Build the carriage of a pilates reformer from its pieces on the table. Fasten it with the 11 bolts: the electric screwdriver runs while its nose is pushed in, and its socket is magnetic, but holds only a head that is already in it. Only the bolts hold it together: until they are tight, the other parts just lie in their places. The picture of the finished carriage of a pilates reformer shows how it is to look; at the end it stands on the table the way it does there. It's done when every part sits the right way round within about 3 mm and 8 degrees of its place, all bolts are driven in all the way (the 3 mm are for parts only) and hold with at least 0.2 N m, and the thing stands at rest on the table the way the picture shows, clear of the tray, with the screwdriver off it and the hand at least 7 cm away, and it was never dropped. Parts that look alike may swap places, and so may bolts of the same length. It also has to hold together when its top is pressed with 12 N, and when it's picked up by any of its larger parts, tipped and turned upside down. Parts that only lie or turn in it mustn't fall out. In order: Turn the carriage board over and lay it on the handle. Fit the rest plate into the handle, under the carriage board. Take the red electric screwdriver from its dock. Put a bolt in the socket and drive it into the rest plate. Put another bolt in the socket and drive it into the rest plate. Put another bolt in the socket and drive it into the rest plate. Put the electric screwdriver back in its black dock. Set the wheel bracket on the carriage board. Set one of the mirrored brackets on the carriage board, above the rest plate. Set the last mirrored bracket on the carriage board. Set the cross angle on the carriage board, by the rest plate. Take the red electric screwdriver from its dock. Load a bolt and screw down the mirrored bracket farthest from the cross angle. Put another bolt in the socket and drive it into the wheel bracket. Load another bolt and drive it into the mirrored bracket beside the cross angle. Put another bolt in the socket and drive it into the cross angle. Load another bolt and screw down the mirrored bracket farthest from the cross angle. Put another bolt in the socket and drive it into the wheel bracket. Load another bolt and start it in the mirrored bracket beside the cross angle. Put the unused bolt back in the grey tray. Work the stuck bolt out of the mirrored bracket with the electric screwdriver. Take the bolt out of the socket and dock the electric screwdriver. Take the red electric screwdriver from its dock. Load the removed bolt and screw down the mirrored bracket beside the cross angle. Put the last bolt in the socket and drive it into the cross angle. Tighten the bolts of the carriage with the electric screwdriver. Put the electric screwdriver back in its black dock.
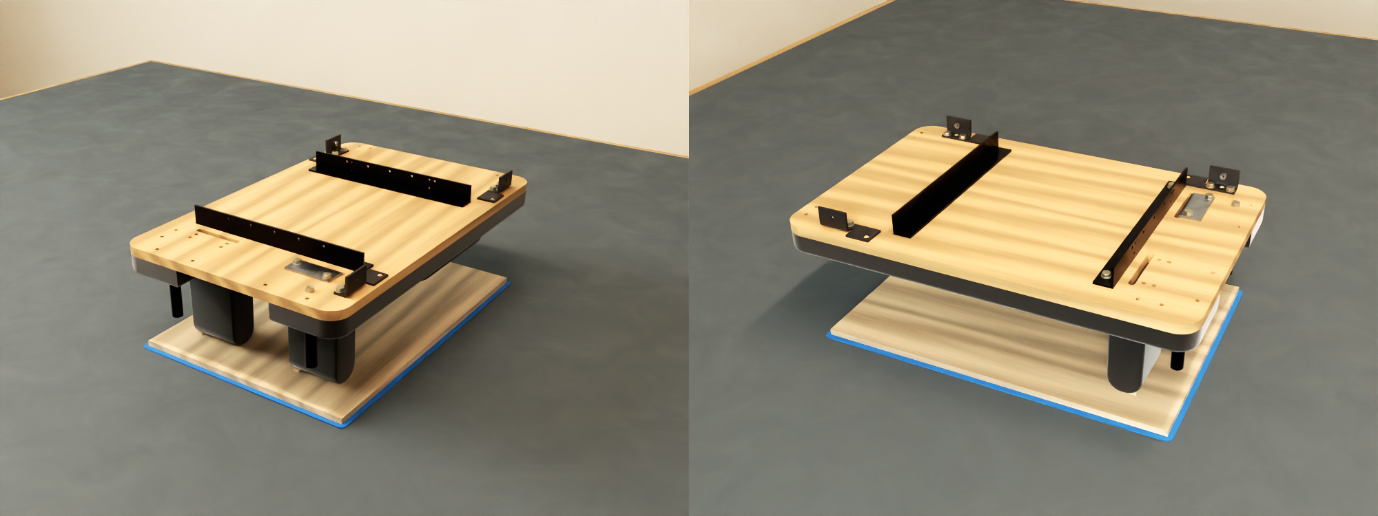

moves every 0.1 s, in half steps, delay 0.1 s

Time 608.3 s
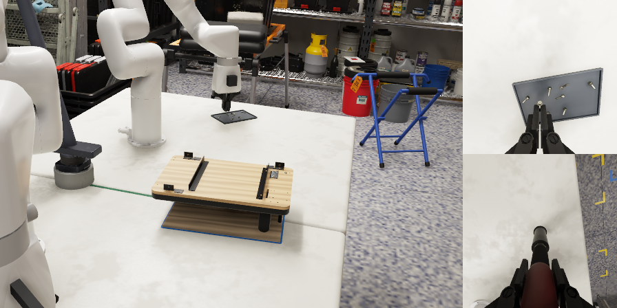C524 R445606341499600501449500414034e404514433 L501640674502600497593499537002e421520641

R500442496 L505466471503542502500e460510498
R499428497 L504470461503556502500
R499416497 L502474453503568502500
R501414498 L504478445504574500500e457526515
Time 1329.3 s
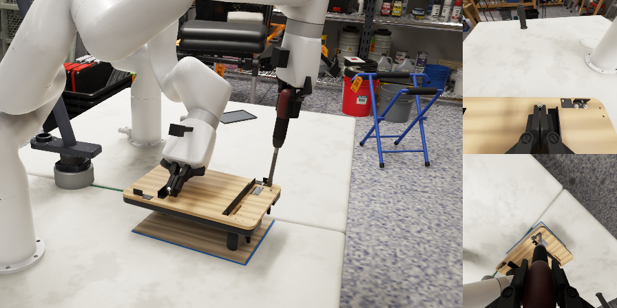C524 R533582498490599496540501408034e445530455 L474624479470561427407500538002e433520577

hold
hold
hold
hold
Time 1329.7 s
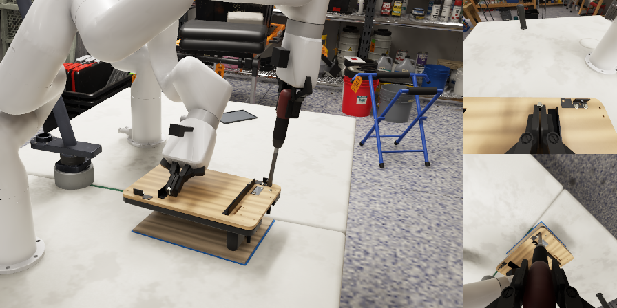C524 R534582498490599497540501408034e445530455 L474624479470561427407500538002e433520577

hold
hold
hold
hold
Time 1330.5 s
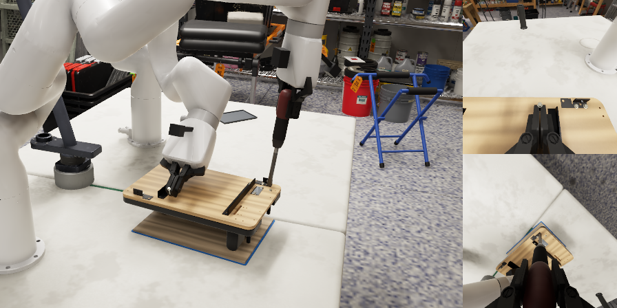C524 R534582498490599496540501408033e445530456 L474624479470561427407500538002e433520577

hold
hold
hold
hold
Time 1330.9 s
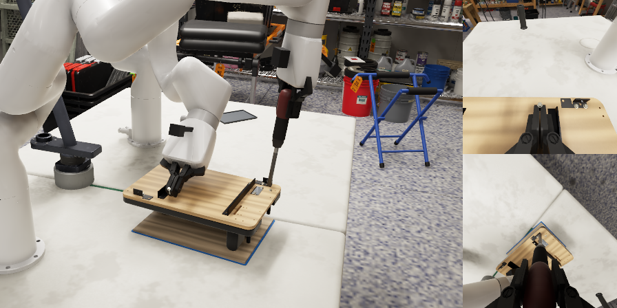C524 R534582498490599497540501408034e445530455 L474624479470561427407500538002e433520577

hold
hold
hold
hold
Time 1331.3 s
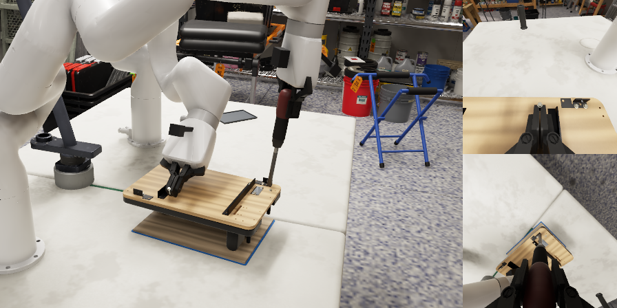C524 R534582498490599496540501408033e445530456 L474624479470561427407500538002e433520577

hold
hold
hold
hold
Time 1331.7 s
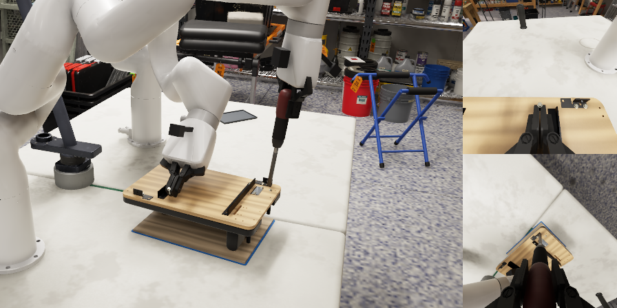C524 R534582498489599496540501408034e445530456 L474624479470561427407500538002e433520577

hold
R503502502502500497500
R503500502
hold
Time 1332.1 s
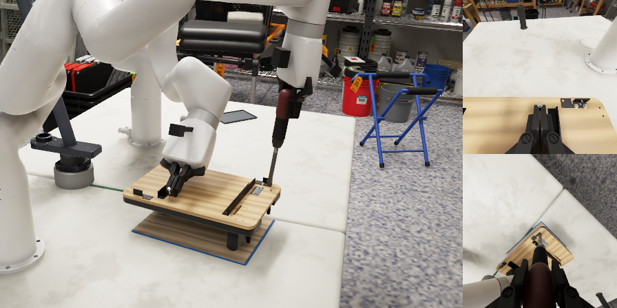C524 R534582498489599497540501408034e445530456 L474624479470561427407500538002e433520577

hold
hold
hold
hold
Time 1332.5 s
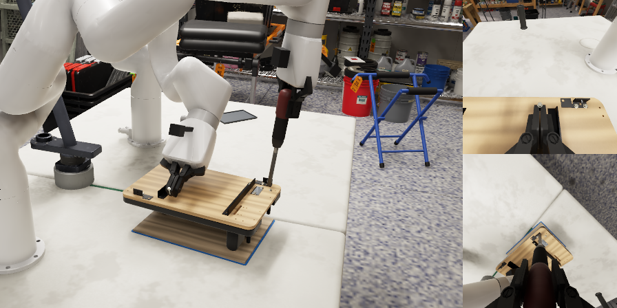C524 R534582498489599496540501408034e445530456 L474624479470561427407500538002e433520577

hold
R503502502
R503500502
hold
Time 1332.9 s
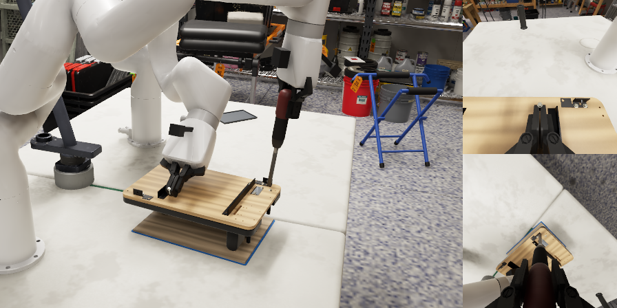C524 R534582498489599496540501408033e445530456 L474624479470561427407500538002e433520577

hold
hold
hold
hold
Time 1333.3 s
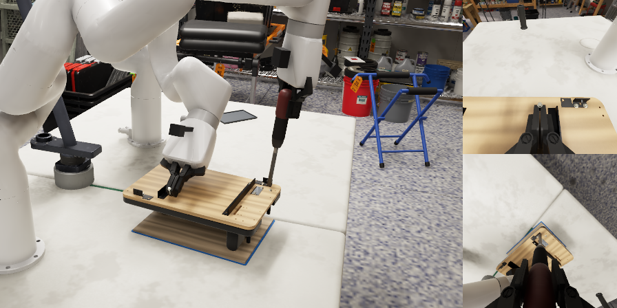C524 R534582498490599497540501408034e445530456 L474624479470561427407500538002e433520577

hold
hold
hold
R503502502
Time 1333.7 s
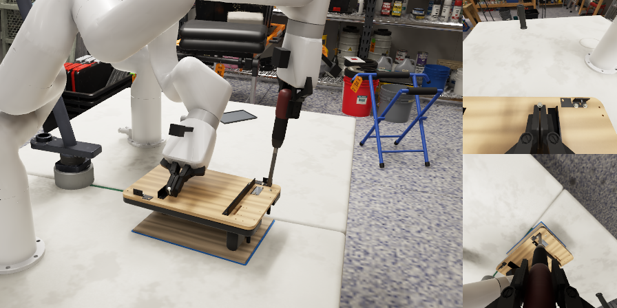C524 R534582498490599497540501408034e445530456 L474624479470561427407500538002e433520577

R503500502
R503502502
R503498502
hold
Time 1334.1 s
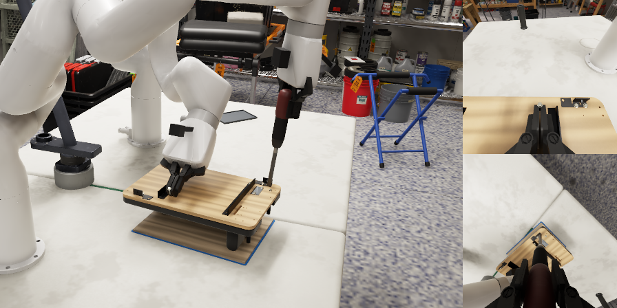C524 R534582498489599496540501408033e445531456 L474624479470561427407500538002e433520577

L496514502
hold
hold
hold
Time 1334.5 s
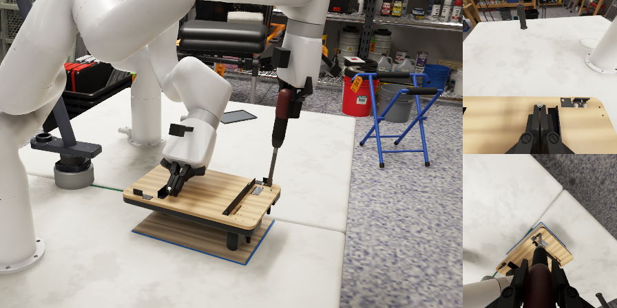C524 R534582498490599496540501408034e445530456 L474624479470561427407500538002e433519577

hold
hold
hold
hold
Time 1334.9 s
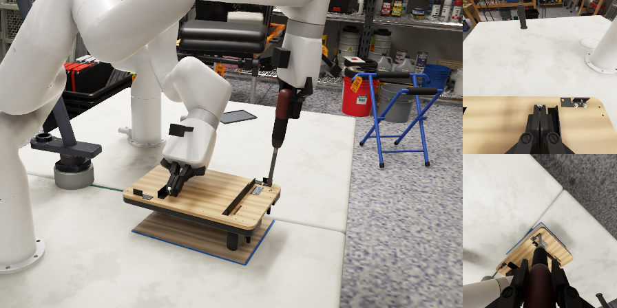C524 R534582498490599496540501408034e445530456 L474624479470561427407500538002e433520577

hold
hold
hold
hold
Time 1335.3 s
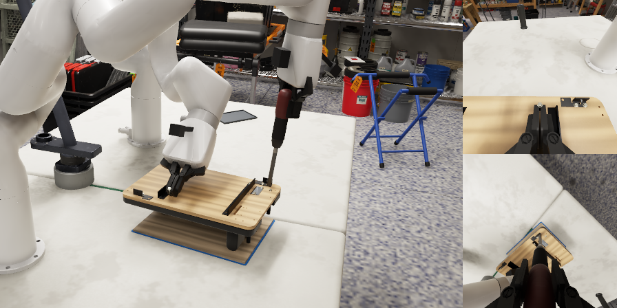C524 R534582498490599497540501408034e445531456 L474624479470562427407500538002e433519577

hold
hold
hold
hold
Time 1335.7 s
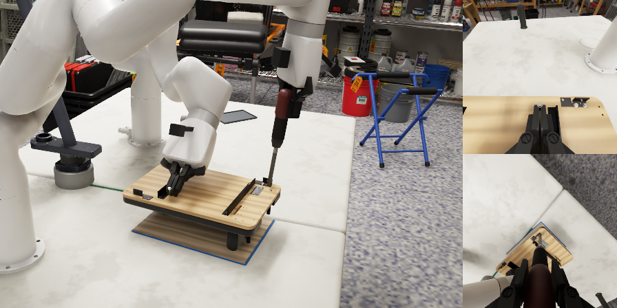C524 R534582498490599496540501408034e445531456 L474624479470562427407500538002e433519577

hold
hold
hold
hold
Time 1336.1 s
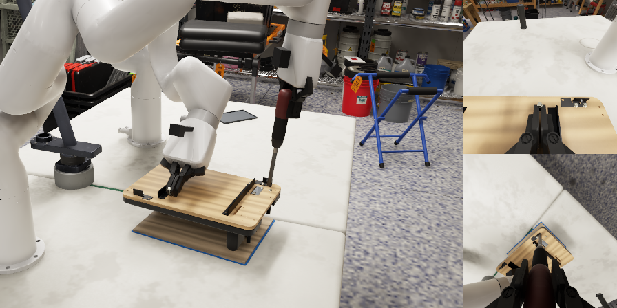C524 R534582498490599496540501408033e445530456 L474624479470562427407500538002e433519577

hold
hold
hold
hold
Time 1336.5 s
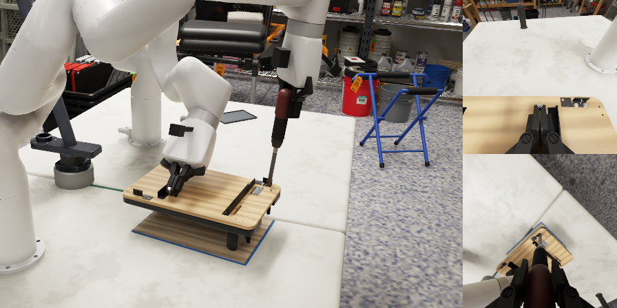C524 R534582498490599496540501408034e445531456 L474624479470561427407500538002e433519577

hold
hold
hold
hold
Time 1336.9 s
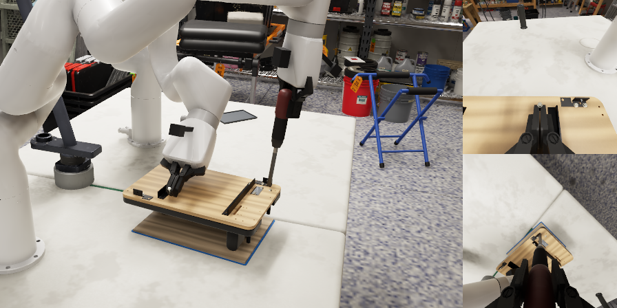C524 R534582498489599496540501408034e445531456 L474624479470561427407500538002e433519577

hold
hold
hold
hold
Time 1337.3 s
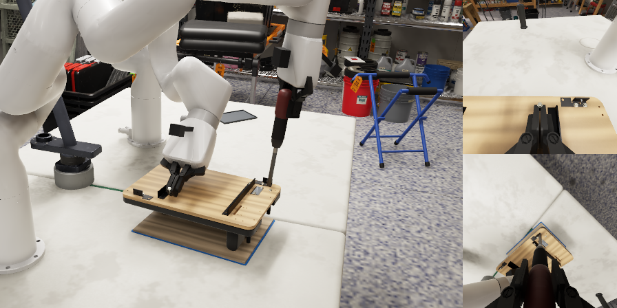C524 R534582498490599496540501408034e445531456 L474624479470561427407500538002e433519577

hold
hold
hold
hold
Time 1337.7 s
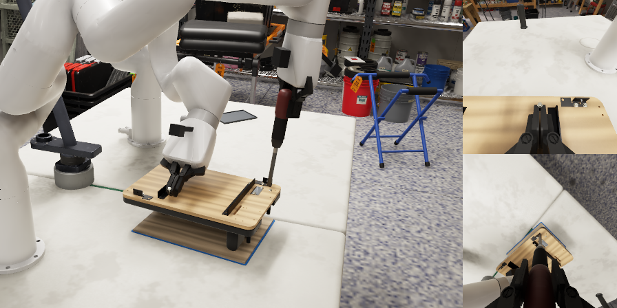C524 R534582498490599497540501408034e445530456 L474624479470562427407500538002e433520577

hold
hold
hold
hold
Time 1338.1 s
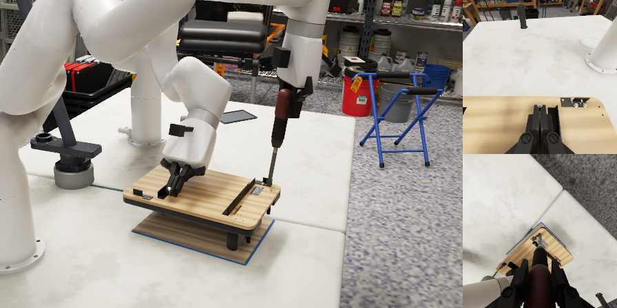C524 R534582498490599496540501408033e445531456 L474624479470562427407500538002e433520577

hold
hold
hold
hold
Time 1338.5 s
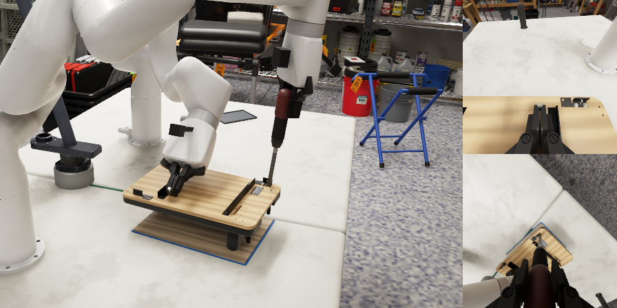C524 R534582498490599496540501408034e445531456 L474624479470561427407500538002e433520577

hold
hold
hold
hold
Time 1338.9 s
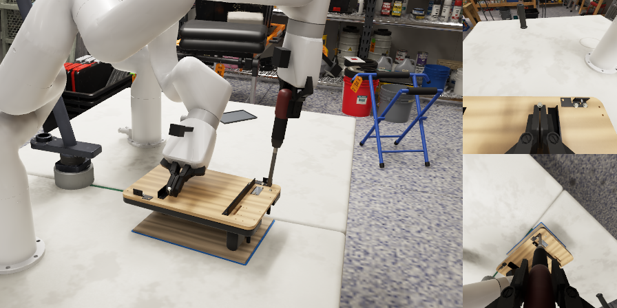C524 R534582498490599497540501408034e445531456 L474624479470562427407500538002e433519577

hold
hold
hold
hold
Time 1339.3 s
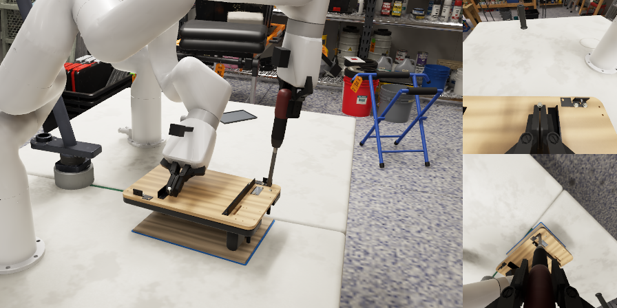C524 R534582498490599496540501408034e445531456 L474624479470561427407500538002e433519577

hold
hold
hold
R502502501
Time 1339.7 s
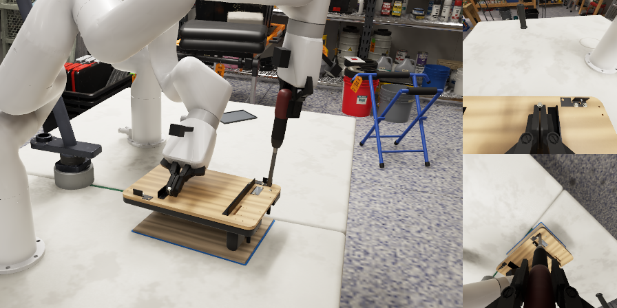C524 R534582498490599497540501408033e445531456 L474624479470562427407500538002e433520577

hold
hold
hold
hold
